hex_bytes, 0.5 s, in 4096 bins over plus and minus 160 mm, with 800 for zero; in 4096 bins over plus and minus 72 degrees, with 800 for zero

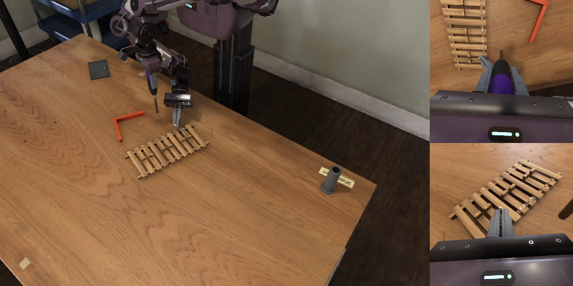R -147 904 907, -8 52 -85, -99 3 11, 2. L -223 723 937, 0 100 0, -53 0 85, 31. Base. Camera 964, 1 75 66, 100 -1 0

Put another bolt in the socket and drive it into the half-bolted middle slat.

698A0F5769BE916718FFF76A8F584B8067FF95EFFF800800800
